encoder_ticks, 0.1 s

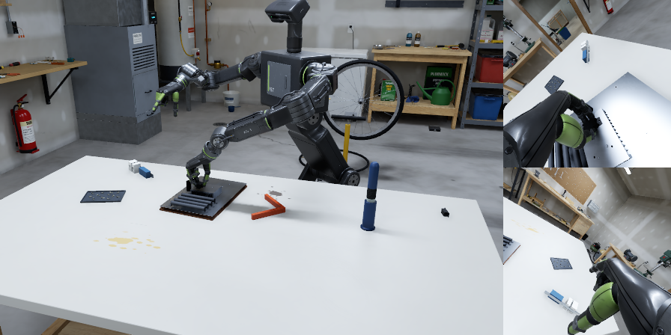R joints 44 61 -37 122 46 -61 37, 520 -240 1018, 33 9 -94, 91 24 34, 72, tips 15 -12 123, 15 106 123, 6 43 75, -10 40 66, -21 39 59. L joints 82 35 -109 82 98 -30 -17, 539 102 817, -2 -1 -100, -54 84 1, 13, tips 15 -32 124, 24 -60 126, 6 -59 125, -10 -43 56, -22 -42 51. Torso joints 423. Base. Camera 1229 1495 1476, -52 -78 -36, -83 55 0
2546,2747,1627,3436,2566,1353,2466,72,15,-12,123,15,106,123,6,43,75,-10,40,66,-21,39,59,2977,2450,811,2983,3162,1705,1859,13,15,-32,124,24,-60,126,6,-59,125,-10,-43,56,-22,-42,51,423,0,0,2048

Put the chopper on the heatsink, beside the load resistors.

2546,2747,1627,3436,2566,1353,2466,72,15,-12,123,15,106,123,6,43,74,-10,40,66,-21,39,59,2977,2451,811,2982,3162,1705,1858,19,15,-28,124,24,-63,126,6,-63,125,-10,-44,55,-22,-42,51,423,0,0,2048
